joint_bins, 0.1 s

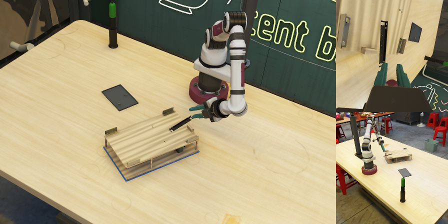R joints -37 41 103 -57 96 40, 277 69 129, -21 -73 -65, -17 -62 76, 18. Camera 1498 624 1301, -66 -36 -66, -52 85 5

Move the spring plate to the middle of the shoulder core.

139 112 137 141 106 123 57
